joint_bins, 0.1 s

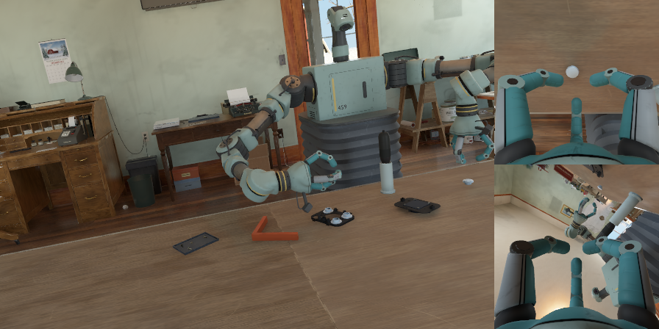R joints 45 53 -52 74 -50 90 -34, 498 -217 908, 0 100 0, -100 0 0, 23, tips 0 -20 133, 16 9 132, -17 9 132. L joints 90 48 -96 115 -125 101 -24, 445 224 843, 0 0 -100, 50 -87 0, 44, tips 0 30 133, 26 -15 133, -26 -15 133. Torso joints 292. Base. Camera 1575 -577 1247, -97 9 -24, 13 98 -15

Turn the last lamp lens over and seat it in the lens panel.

128 128 128 128 128 128 128 41 128 128 128 128 128 128 128 128 128 124 128 127 128 125 125 130 78 128 128 128 128 128 128 128 128 128 128 128 128 128
